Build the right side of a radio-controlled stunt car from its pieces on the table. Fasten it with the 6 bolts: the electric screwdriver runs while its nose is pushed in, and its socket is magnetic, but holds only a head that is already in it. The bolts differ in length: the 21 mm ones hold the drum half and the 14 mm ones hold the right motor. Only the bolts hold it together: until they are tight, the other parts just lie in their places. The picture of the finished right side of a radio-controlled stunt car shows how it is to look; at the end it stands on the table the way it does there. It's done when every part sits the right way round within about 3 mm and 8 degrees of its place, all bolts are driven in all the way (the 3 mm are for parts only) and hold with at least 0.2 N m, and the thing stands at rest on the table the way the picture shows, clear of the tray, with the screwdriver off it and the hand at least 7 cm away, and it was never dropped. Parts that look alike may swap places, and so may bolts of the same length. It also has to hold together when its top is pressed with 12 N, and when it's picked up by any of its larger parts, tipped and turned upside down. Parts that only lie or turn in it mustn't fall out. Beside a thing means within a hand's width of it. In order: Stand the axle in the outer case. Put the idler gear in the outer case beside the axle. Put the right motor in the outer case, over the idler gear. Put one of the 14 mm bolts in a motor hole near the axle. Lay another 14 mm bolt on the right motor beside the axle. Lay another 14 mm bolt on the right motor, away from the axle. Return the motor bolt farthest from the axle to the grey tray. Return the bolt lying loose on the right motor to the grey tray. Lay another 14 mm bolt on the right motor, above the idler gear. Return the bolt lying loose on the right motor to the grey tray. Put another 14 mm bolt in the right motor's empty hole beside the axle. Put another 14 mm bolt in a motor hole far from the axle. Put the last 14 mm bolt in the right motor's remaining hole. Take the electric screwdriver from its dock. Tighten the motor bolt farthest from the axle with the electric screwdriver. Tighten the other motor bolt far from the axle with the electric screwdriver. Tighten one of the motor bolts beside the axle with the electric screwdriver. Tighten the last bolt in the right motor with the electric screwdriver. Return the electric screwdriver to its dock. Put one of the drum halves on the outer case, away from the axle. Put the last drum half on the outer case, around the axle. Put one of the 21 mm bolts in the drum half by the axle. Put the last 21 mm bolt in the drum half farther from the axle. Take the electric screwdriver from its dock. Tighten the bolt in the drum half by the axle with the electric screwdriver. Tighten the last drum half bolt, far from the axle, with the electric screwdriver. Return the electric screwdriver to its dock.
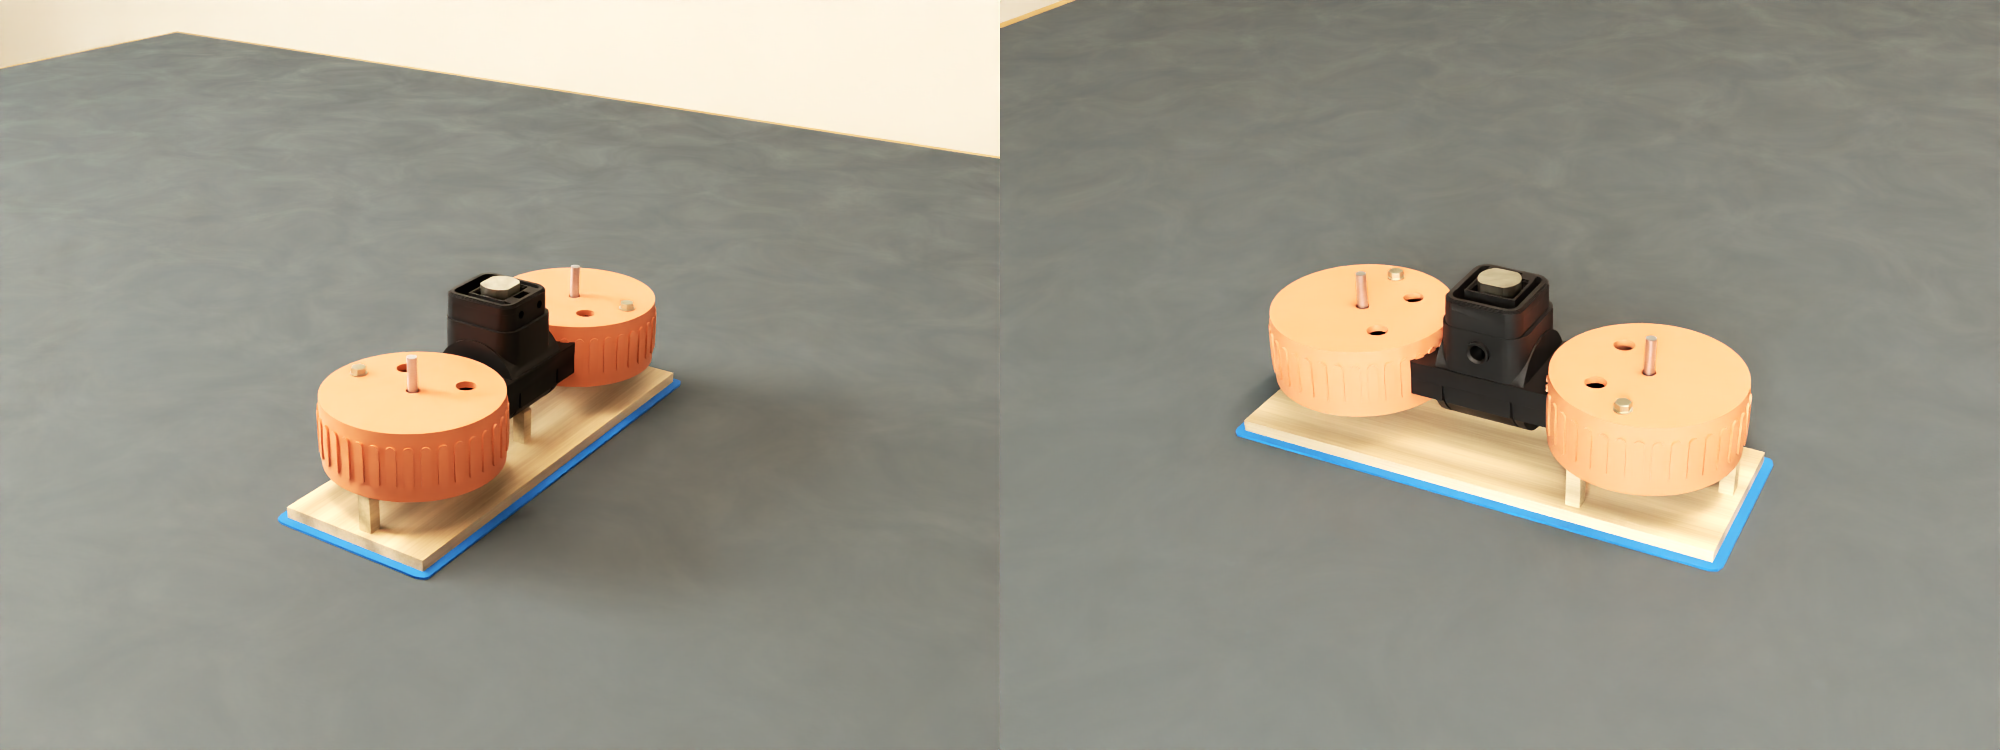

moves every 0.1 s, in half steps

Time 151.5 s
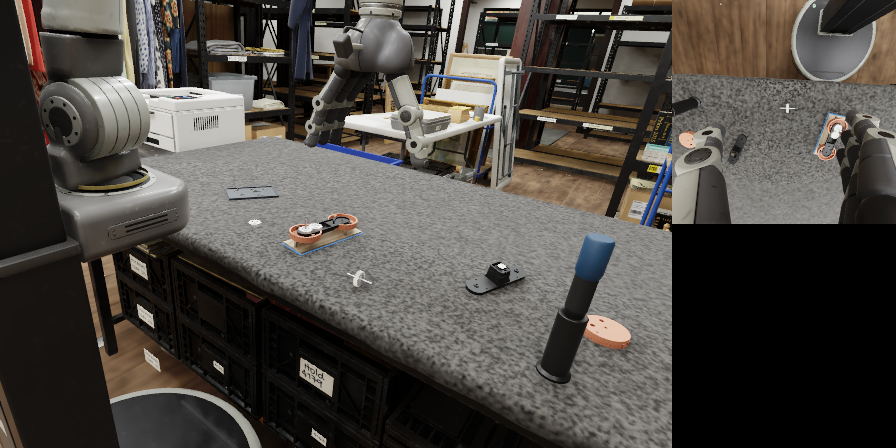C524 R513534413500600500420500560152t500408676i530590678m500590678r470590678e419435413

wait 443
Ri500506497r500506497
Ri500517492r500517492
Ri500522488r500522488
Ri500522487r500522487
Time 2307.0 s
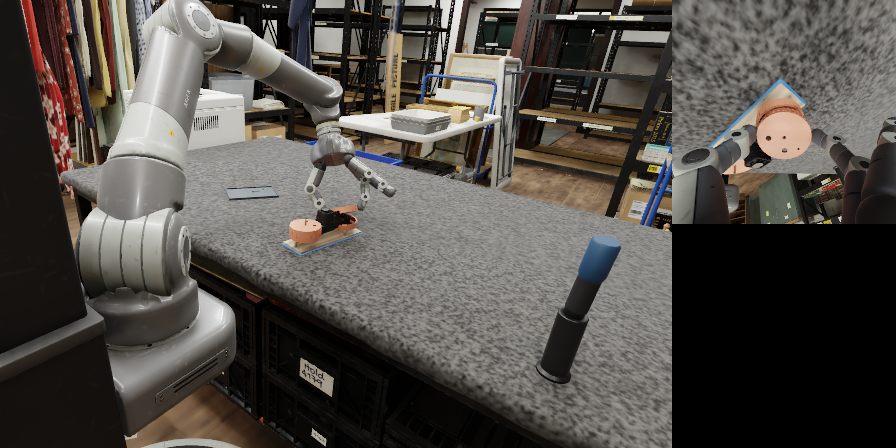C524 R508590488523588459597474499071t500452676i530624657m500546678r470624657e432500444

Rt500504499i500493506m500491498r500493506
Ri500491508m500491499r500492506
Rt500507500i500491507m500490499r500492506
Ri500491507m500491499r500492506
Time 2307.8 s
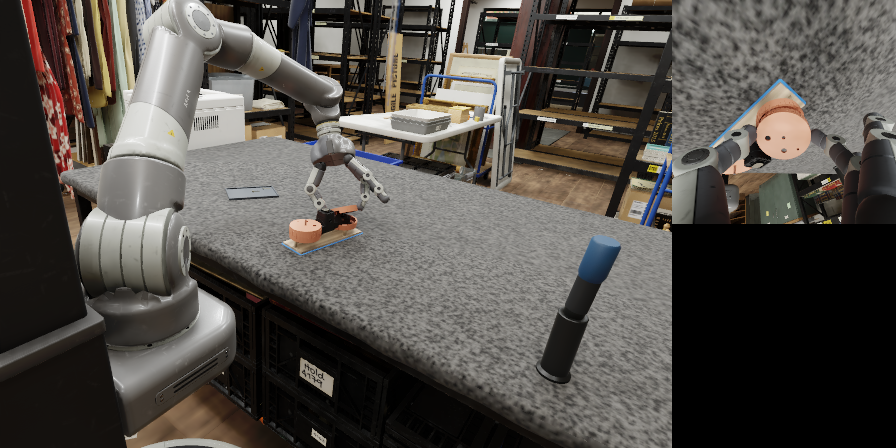C524 R508590488523588459597474499069t500452676i530608670m500545678r470605671e432500444

Rr500492505
Rr500493503
hold
Rr500497501
Rr500498501
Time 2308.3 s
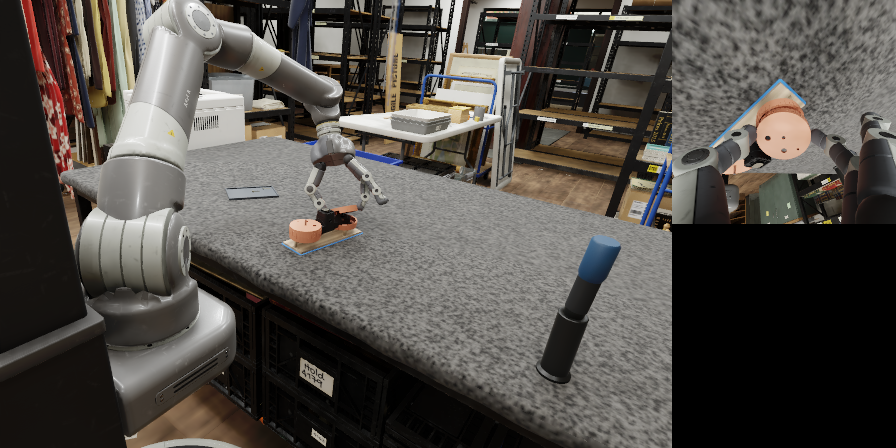C524 R508590488523588459597474499069t500452676i530606671m500545678r470595676e432500444

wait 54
Rt500506499
hold
hold
hold
hold
hold
hold
R500498500502500501500
hold
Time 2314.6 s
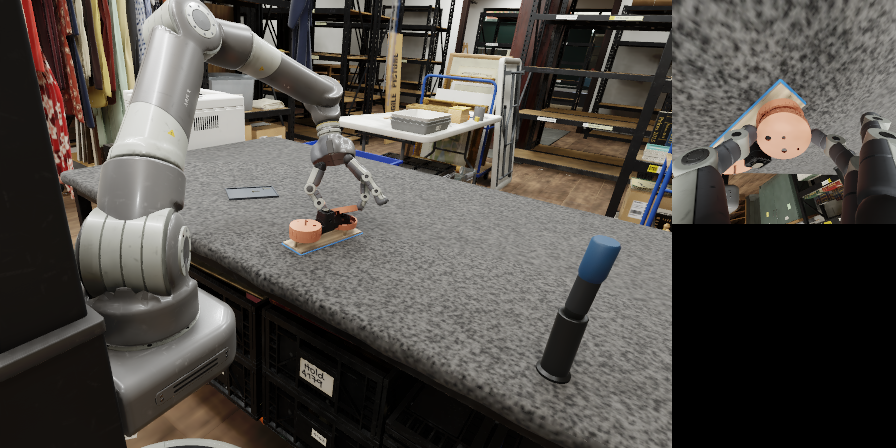C524 R508590488523588459597475499069t500452676i530606671m500545678r470595676e433500444

R500496500504500502500
R501496498507500504500
R502496496509502505500
R502496496512502507500
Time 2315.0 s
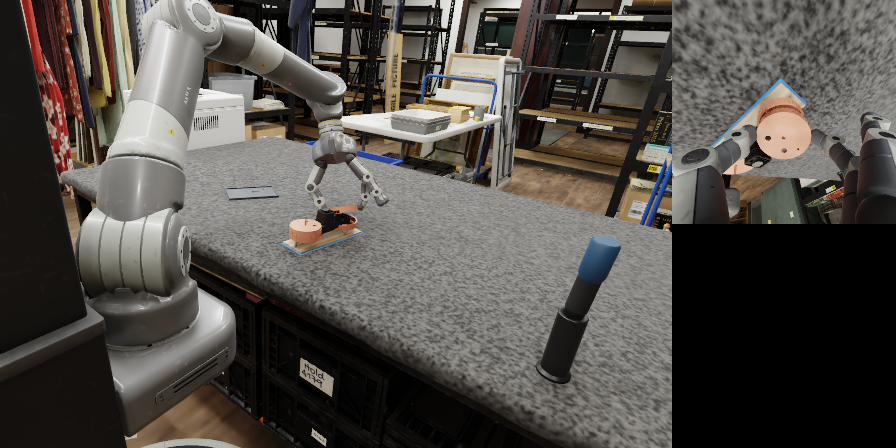C524 R508589488520591464597478497069t500453676i530606671m500545678r470595676e433498442

R501496498514502508500
R502494496517502507500
R503496499517502507500
R502498496516502509500
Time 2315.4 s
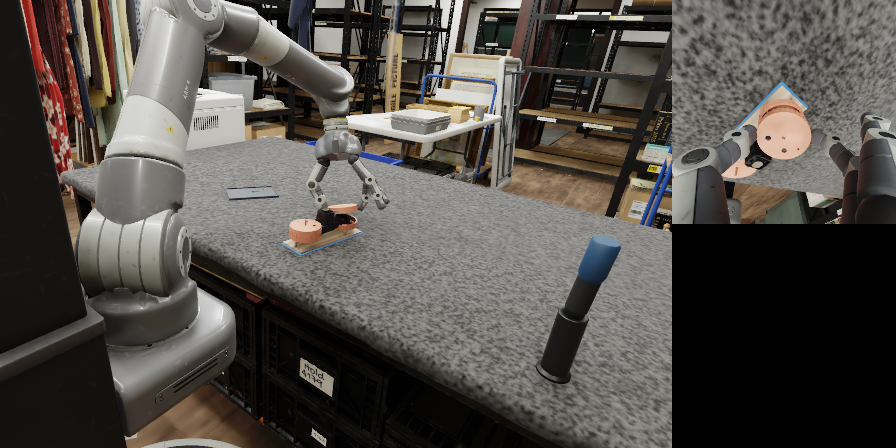C524 R508588488514596475599484493069t500453676i530606671m500545678r470595676e436493436

R503498495516502509500
R503498495516502509500
R502498496516500509500
R503498499516500509500
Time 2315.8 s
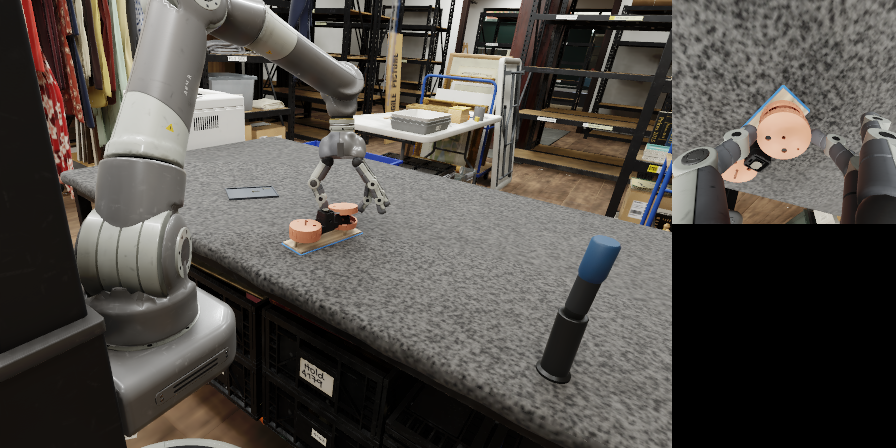C524 R508588487507599486599492491069t500453676i530606671m500545678r470595676e439489430

R502498496516502509500
R502498496516502509500
R503498495514502508500
R503498499511502506500
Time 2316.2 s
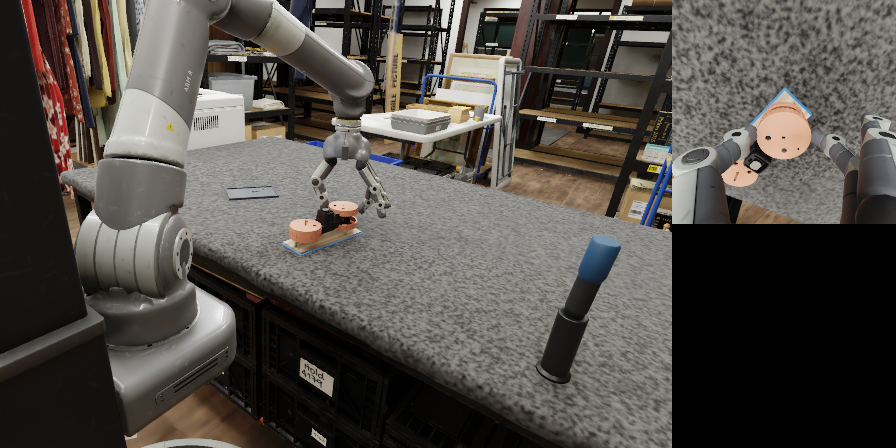C524 R509588487501600497599499489069t500453676i530606671m500545678r470595676e441485425

R501500498507502504500
hold
hold
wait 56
R501502498
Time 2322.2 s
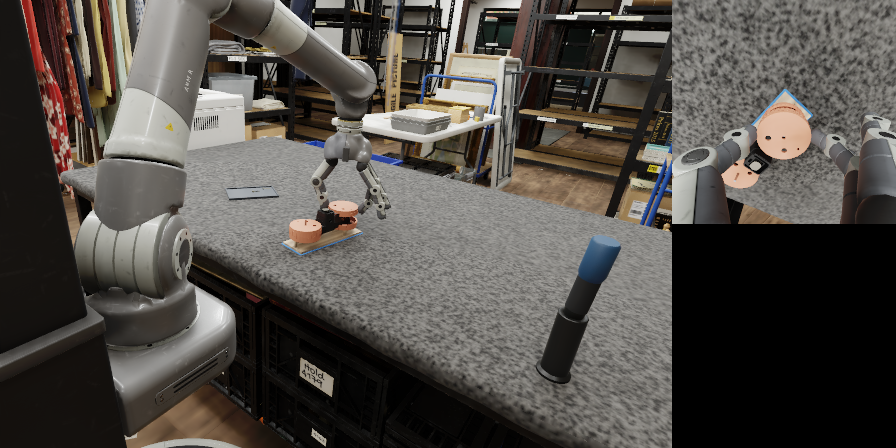C524 R509588487500600499599500489069t500453676i530606671m500545678r470595676e442485424

R501504498
R500504500498502499500
hold
R500500500500500500500
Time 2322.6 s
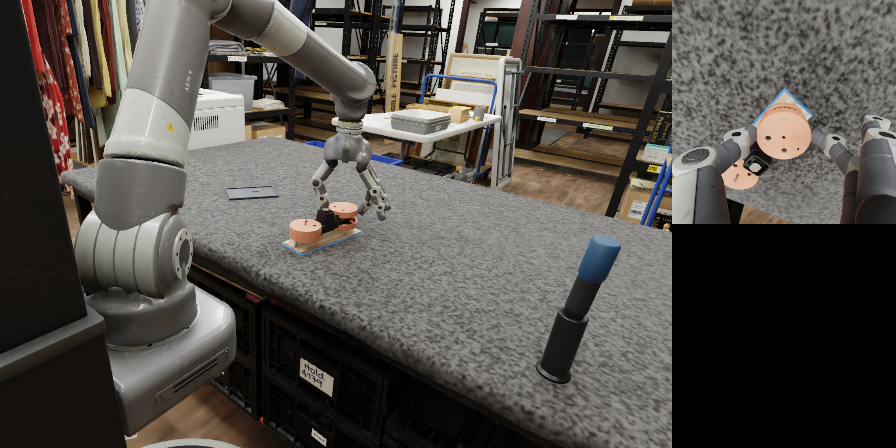C524 R509589487500600498599500488069t500453676i530606671m500545678r470595676e442485425

hold
hold
hold
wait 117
R498500499
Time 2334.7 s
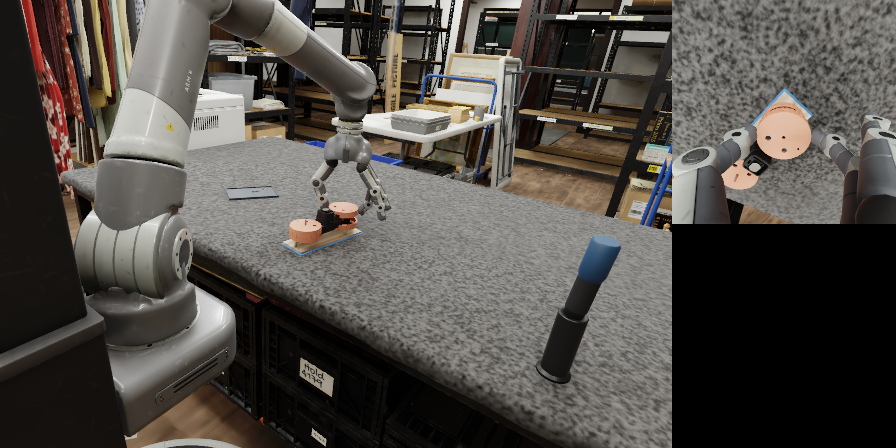C524 R509589487500600498599500488069t500453676i530606671m500545678r470595676e442485424

hold
hold
R500500500
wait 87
R500500500
hold
hold
hold
hold
hold
hold
hold
hold
hold
hold
hold
hold
hold
hold
hold
hold
hold
hold
hold
hold
hold
hold
hold
hold
hold
hold
hold
hold
hold
hold
hold
hold
hold
hold
hold
hold
hold
hold
hold
R501500503
hold
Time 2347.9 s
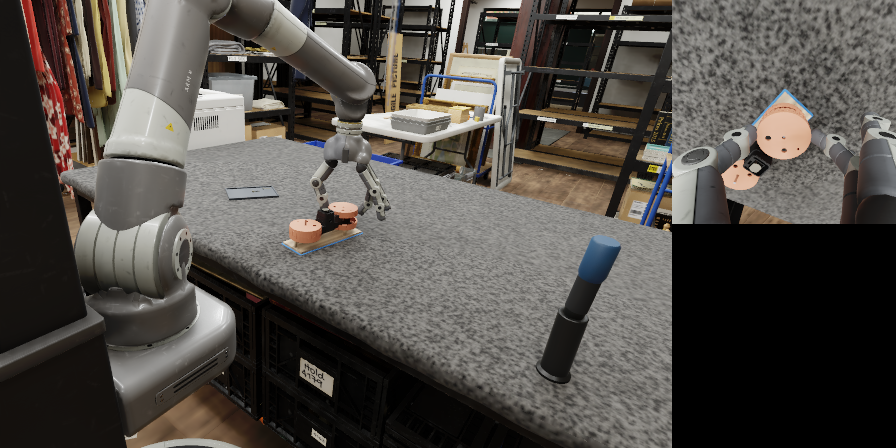C524 R509589487500600498599500488069t500453676i530606671m500545678r470595676e442485424

R500500500
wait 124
R501500498
R501502498
hold
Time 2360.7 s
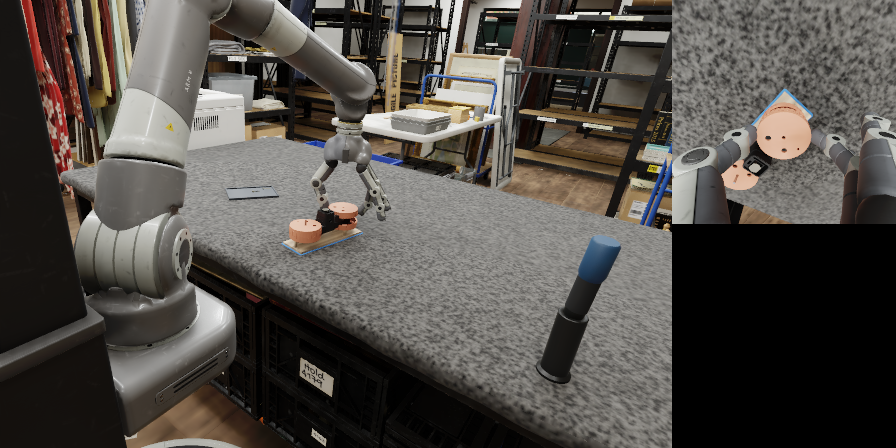C524 R509589487500600498599500488069t500453676i530606671m500545678r470595676e442485424

R500502500
hold
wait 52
R500502500
hold
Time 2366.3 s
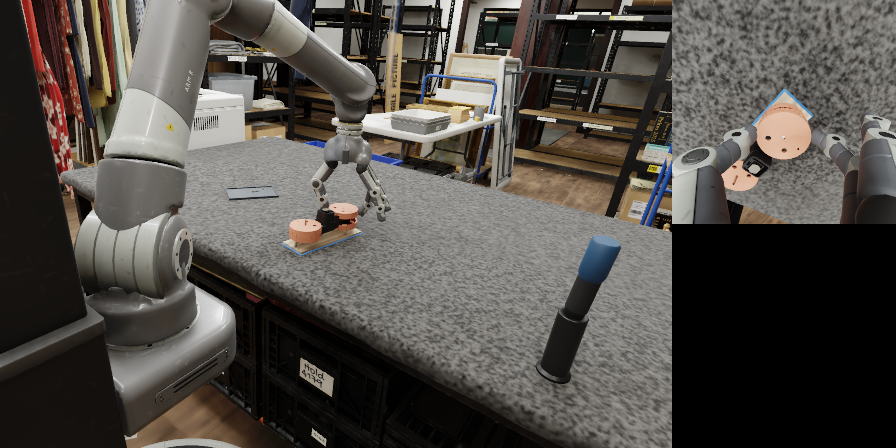C524 R509590487500600498599500488069t500453676i530606671m500545678r470595676e442485425

hold
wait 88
R500502500
hold
R502504501
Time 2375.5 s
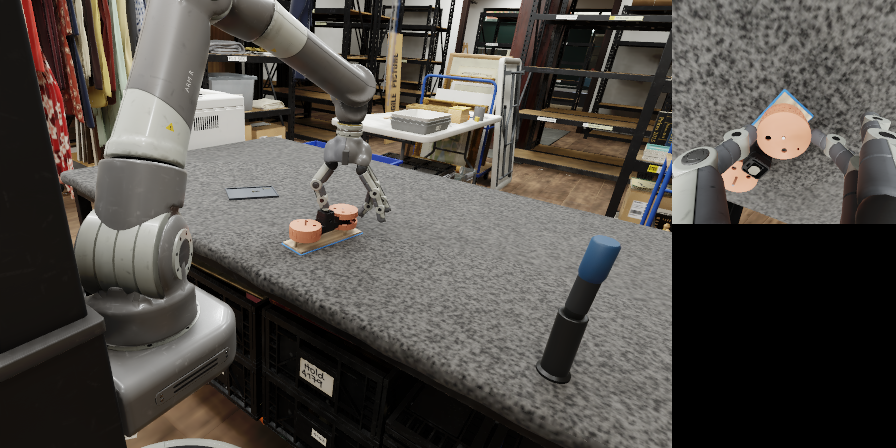C524 R509590487500600498599500488069t500453676i530606671m500545678r470595676e442485425

R502506501
R500508500
R501508498
R501506498t500506499
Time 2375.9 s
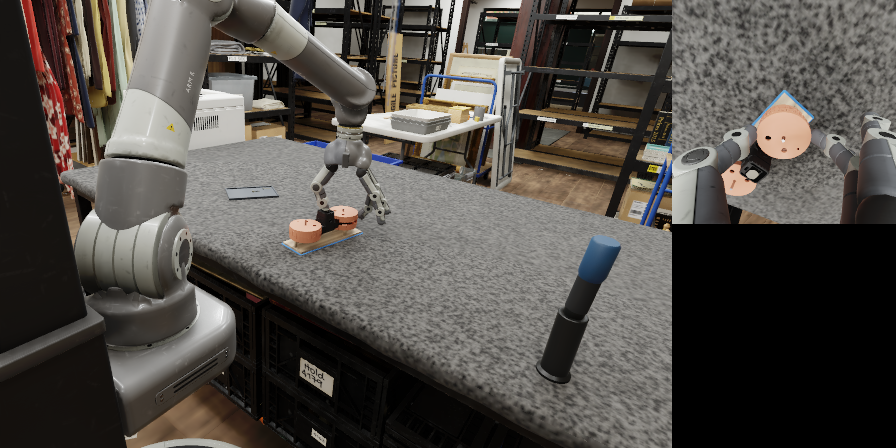C524 R509592487500600498599500488069t500453676i530606671m500545678r470595676e442486426

R500504500
hold
R500502500
hold
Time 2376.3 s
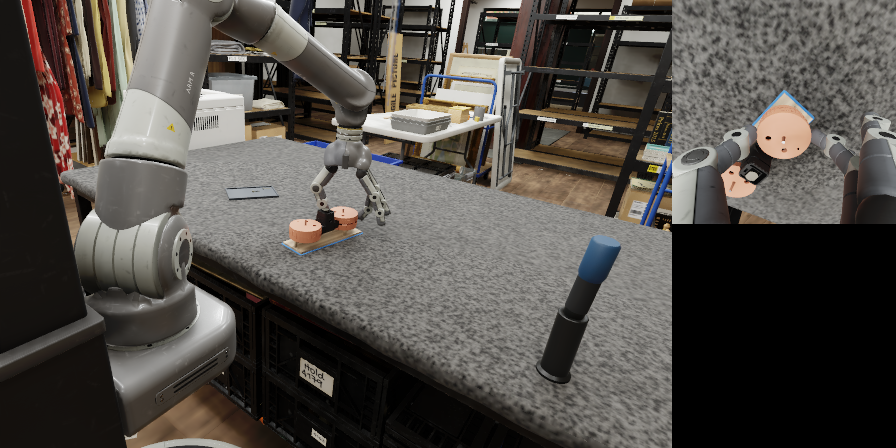C524 R509592487500600498599500488069t500453676i530606671m500545678r470595676e442486426

hold
hold
hold
hold
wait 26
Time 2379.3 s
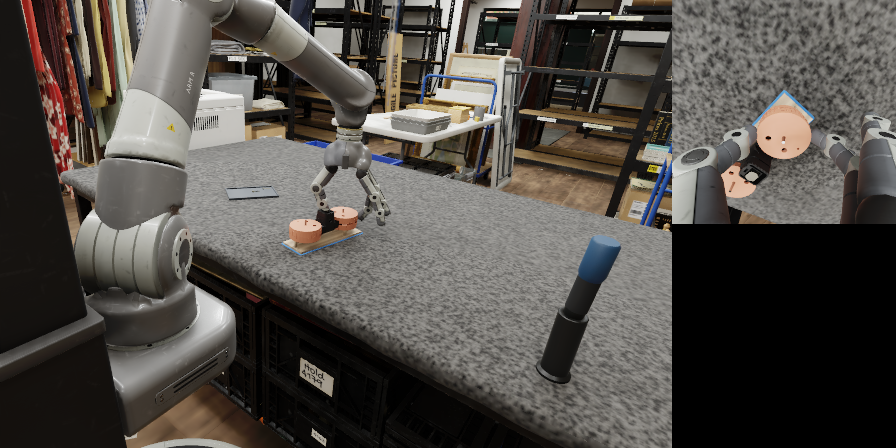C524 R509592487500600498599500488069t500453676i530606671m500545678r470595676e442486426

hold
hold
hold
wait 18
R498502499
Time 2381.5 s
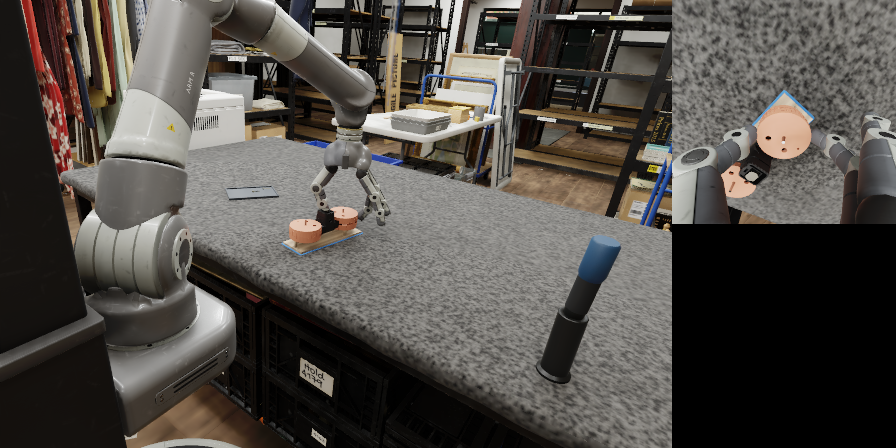C524 R509593487500600498599500488069t500453676i530606671m500545678r470595676e442486426

hold
R500502500
R500504500
hold
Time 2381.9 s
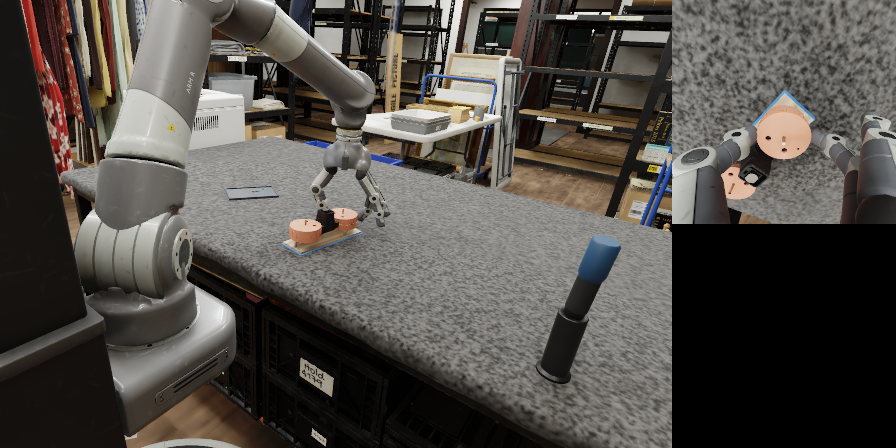C524 R509593487500600498599500488069t500453676i530606671m500545678r470595676e442486426

R500502500
hold
hold
hold
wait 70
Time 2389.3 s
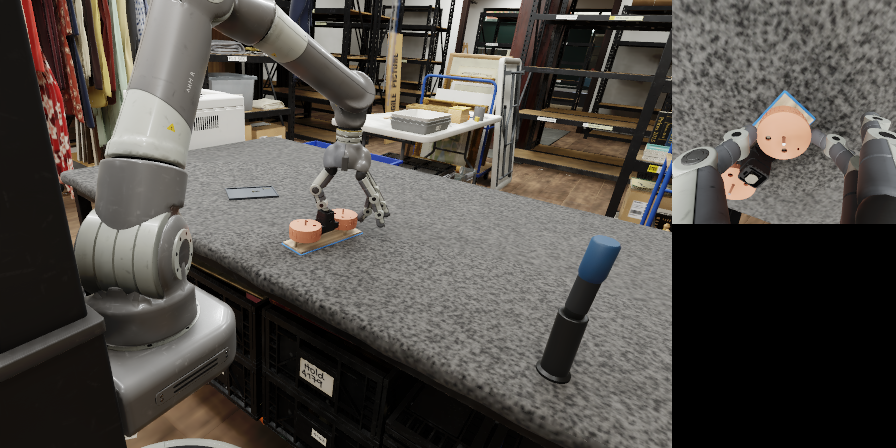C524 R509593487500600498599500488069t500453676i530606671m500545678r470595676e442486426

hold
hold
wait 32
Rt500512498i500502498m500482497r500504498
Rt500518497m500473495
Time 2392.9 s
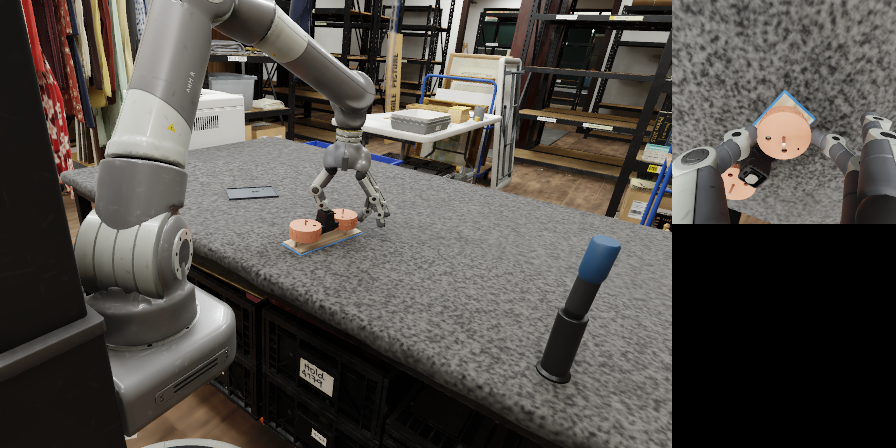C524 R509593487500600498599500488068t500453675i530606671m500544678r470596675e442486426

Rt500508499i500501499m500487498r500501499
Rt500499500i500499501m500501500r500498501
Rt500498500m500503500
Rt500497500i500499501m500503500r500498501
Rt500497500m500503500
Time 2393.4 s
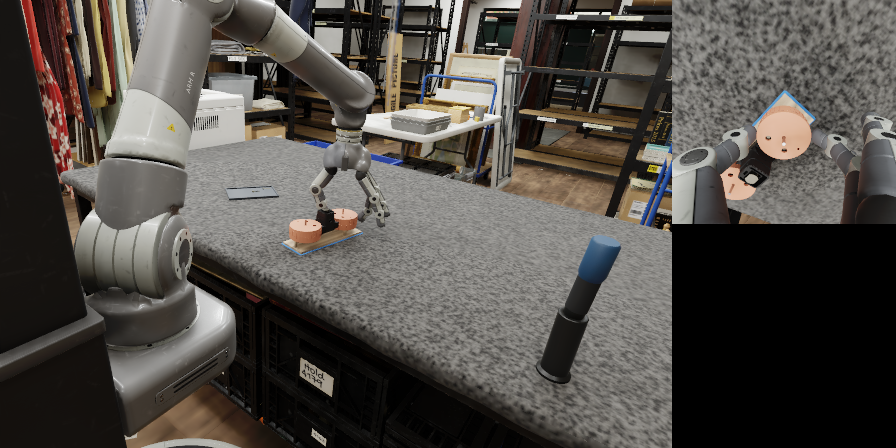C524 R509593487500600498599500488073t500451675i530606671m500547678r470595676e442486426

Rm500502500
Ri500504497r500507497
Ri500511492r500516492
Rt500495500i500512492m500505500r500517490
R502498501i500512491r500516489
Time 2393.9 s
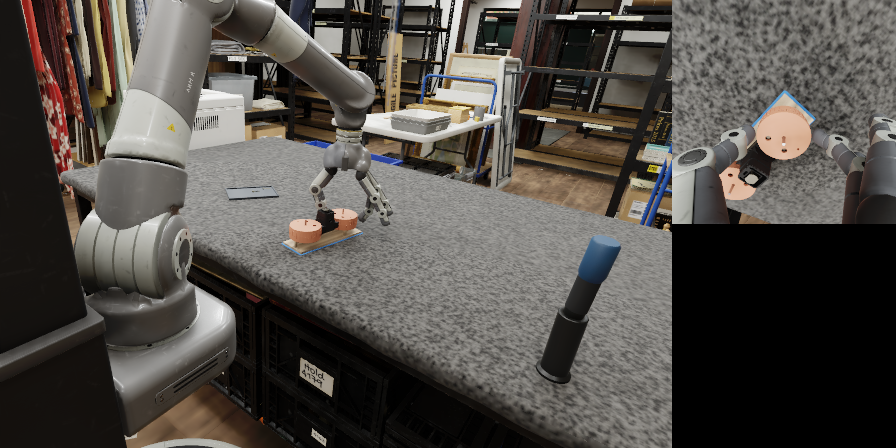C524 R509593487500600498599500488078t500448676i530615665m500550678r470608669e442486426

R502490501i500508493r500514489
R501480498i500505495r500511491
R501470498i500504496r500507494
R500462500r500504497
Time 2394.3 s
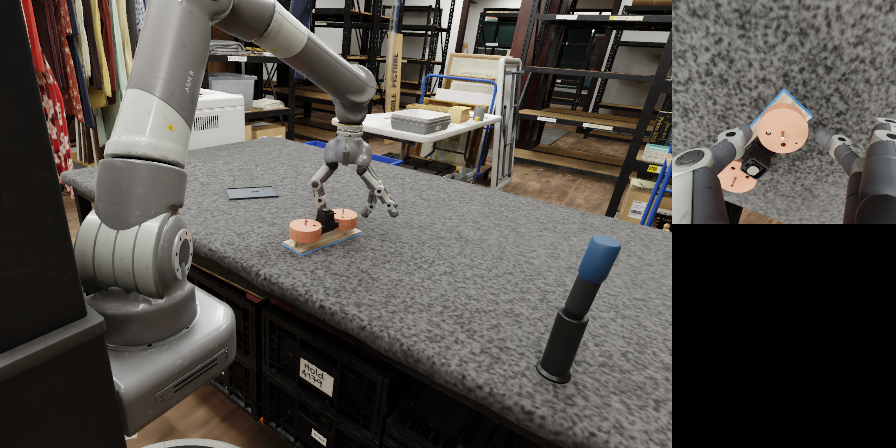C524 R509589487500600499599500488085t500445675i530620661m500553678r470622658e442485424

R500464500
R500474500e493498496
R500486500
hold
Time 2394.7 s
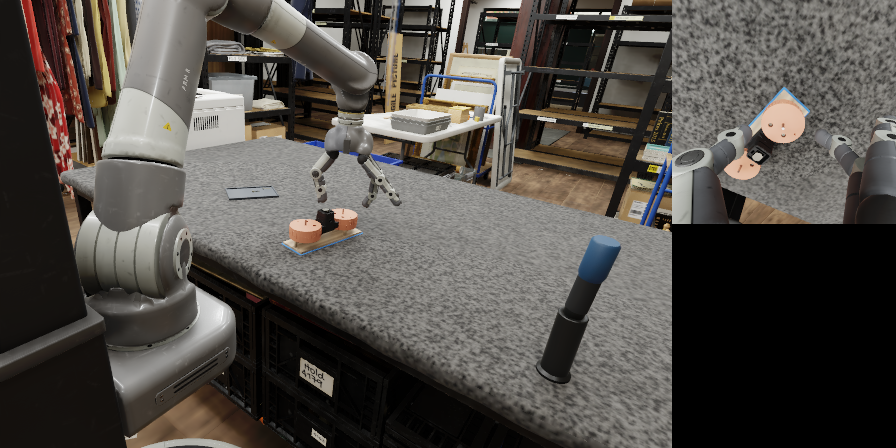C524 R509583487500600499599500488085t500445675i530620661m500553678r470625657e441484423

hold
hold
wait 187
Rt500498501m500502501
Rt500489503m500511502
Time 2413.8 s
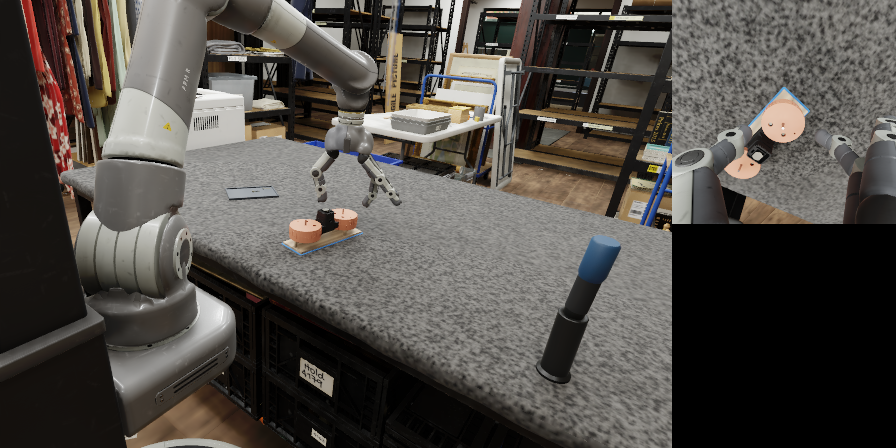C524 R509583487500600498599500488086t500444676i530620661m500554678r470625657e441484423

Rt500476503m500524502
Rt500471501m500531500
Rt500476499m500525498
Rt500486498
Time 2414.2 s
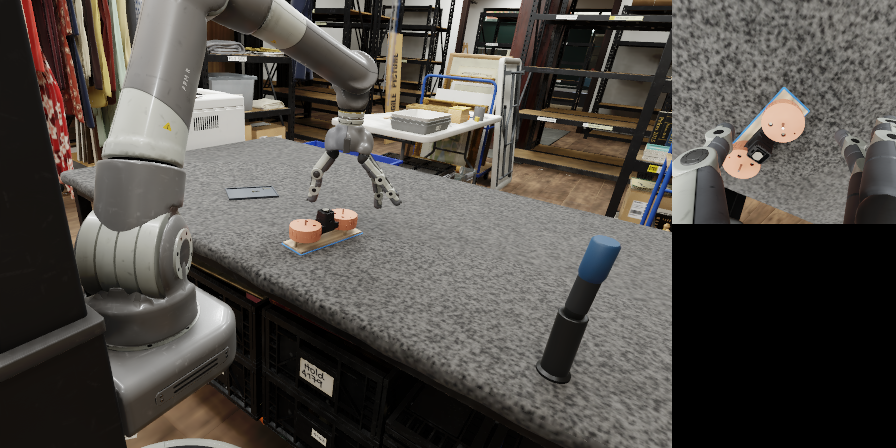C524 R509583487500600498599500488146t500416678i530620661m500586679r470625657e441484423

Rt500491498
Rt500495498
hold
hold
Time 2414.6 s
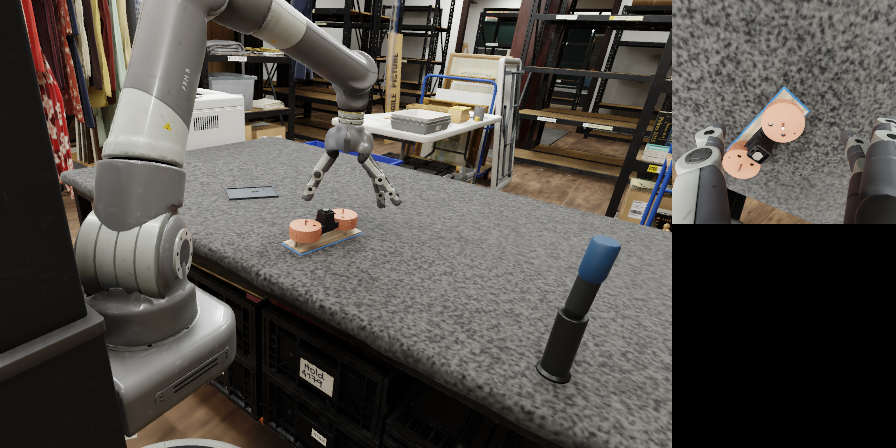C524 R509583487500600498599500488152t500408676i530620661m500590678r470625657e441484423

hold
hold
R500496500
R497492501t500502500m500498500
R496488503t500504502i500504496m500494502r500499501
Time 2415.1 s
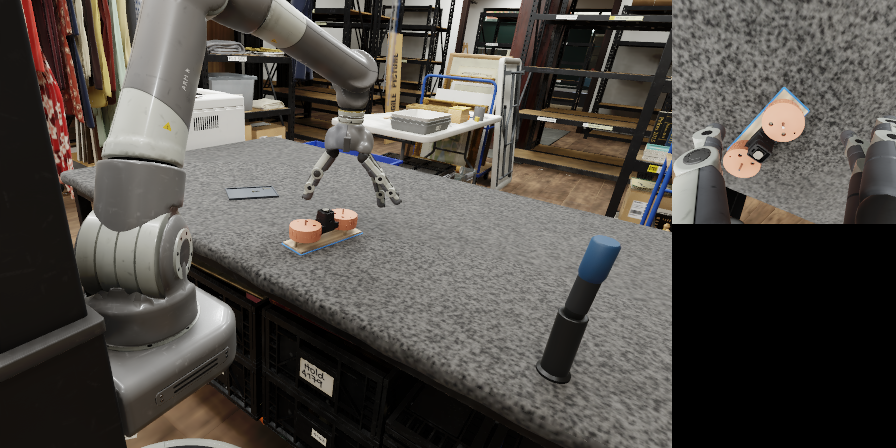C524 R509583487500600498599500488152t500408676i530620661m500589678r470625657e441484423

R494488506500502500500t500510504i500501499m500484505r500494505
R491488509500504500500t500519506i500498502m500471507r500493506
R488488509502504501500t500524506i500495504m500462505r500492506
R486492513503504499500t500521504i500493505m500469502r500492506
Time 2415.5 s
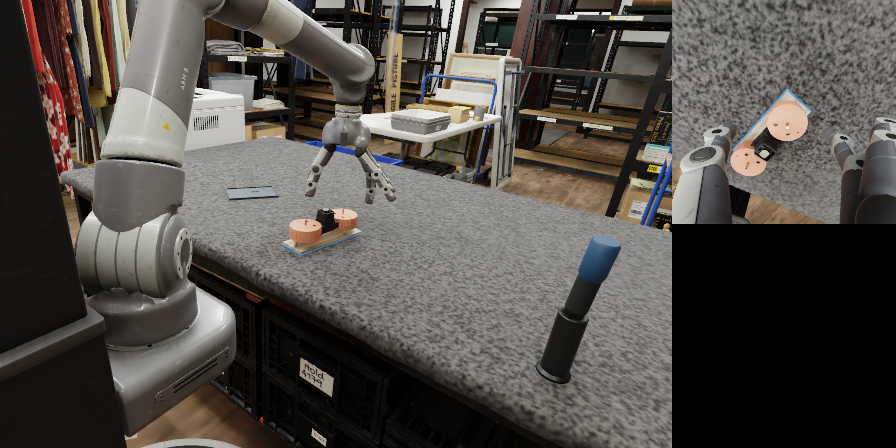C524 R507580488500600499599500486113t500425682i530617664m500561685r470618663e440483422

R483498514503506499500t500518501i500492506m500476499r500492506
R480502516502508501500t500512499i500492505m500488498r500492505
R479504518502508501500t500514496i500493505m500488495r500492505
R480506521501506498500t500521493m500479488r500492505
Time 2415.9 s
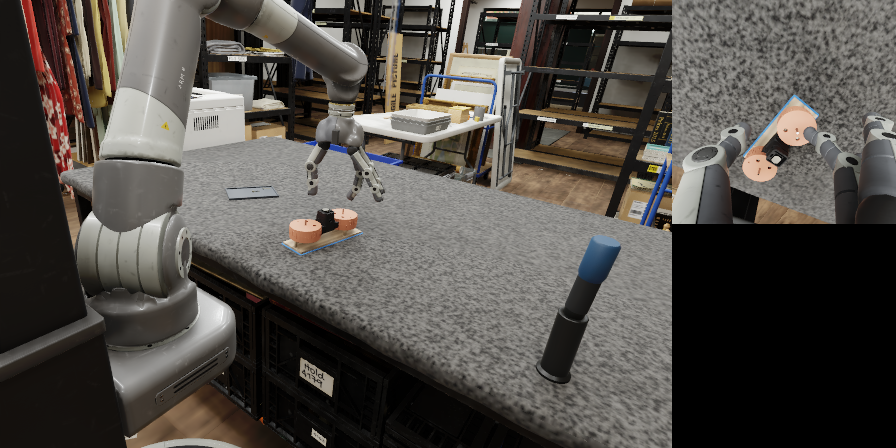C524 R503580492500600501598500480069t500443682i530607671m500536683r470608669e439484422

R478506520501506498500t500528490i500496502m500477487r500492505
R479506518503508499500t500522492i500499500m500485492r500492505
R480506516503508499500t500521492i500501499m500488494r500492504
R479504518503506499500t500493497i500515490m500514492r500508495
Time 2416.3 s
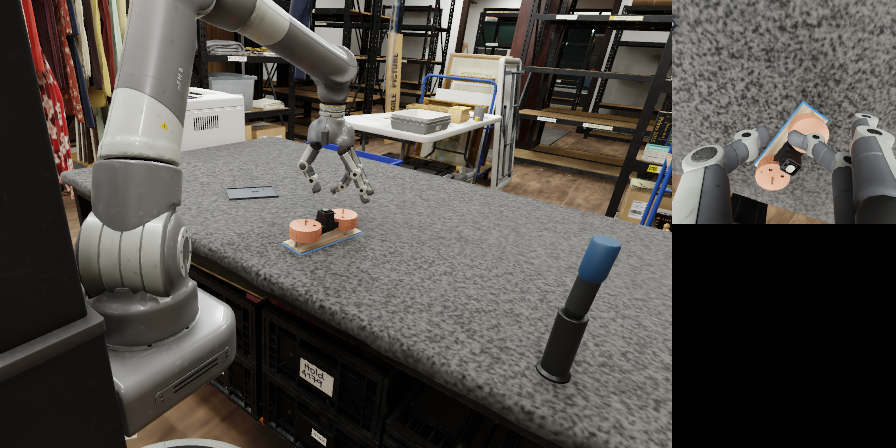C524 R498581496501600502597499475019t500471673i530600675m500513671r470598675e436484423

R476504519503506499500t500492495i500525482m500507489r500526482
R474506522503510499500t500488491
R472508526503510499500t500500487m500497496r500516488
R466508534503512499500t500503490m500494500
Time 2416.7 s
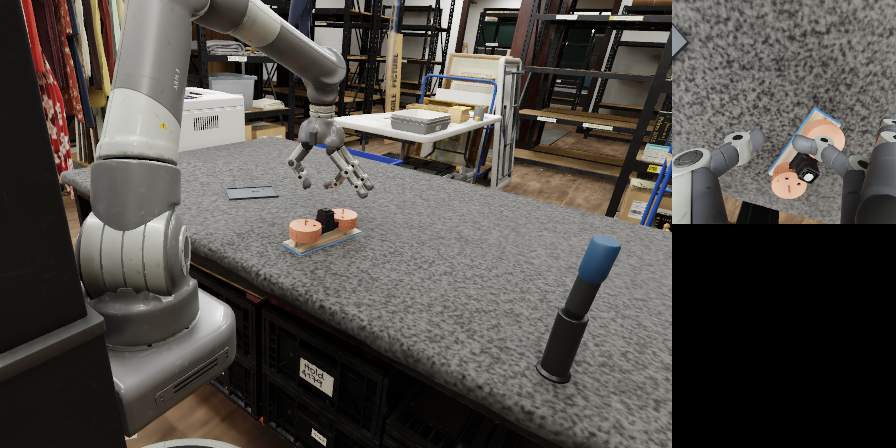C524 R492583501502600503595499469031t500465663i530623658m500520660r470623658e433485425

R458510539504516500500t500504495m500495500
R447514546505518498500t500505500m500495500
R439516553505520496500t500506501
R433516559505522496500t500513500
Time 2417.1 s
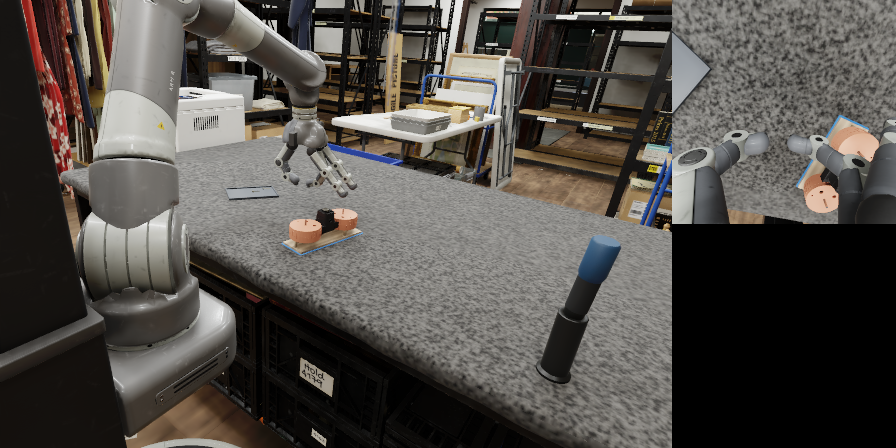C524 R481586512504600506590499456019t500471658i530625657m500514660r470625657e427488429

R428518561506524497500t500514500e452526529
R428516561506526497500t500503498i500499501m500494497r500499501
R426516560507526495500t500506495i500496503m500486492r500496504
R428518561510524490500t500510493i500492507m500480488r500492507
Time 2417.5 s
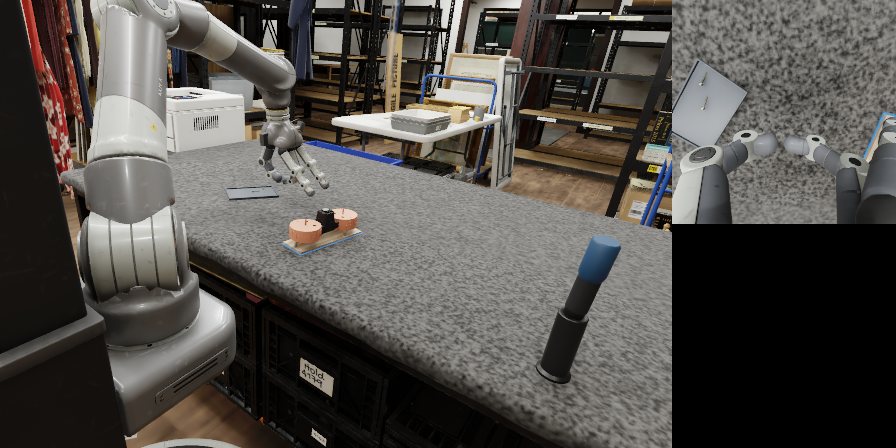C524 R465589525509599508579498439003t500481657i530623658m500507657r470624658e417494435

R427518563514524487500t500509495i500493506m500487492r500491507
R427520563517524482500t500502503i500504497m500511506r500501499
R428522561517522477500t500501503r500507494
R434524553517518477500i500505496
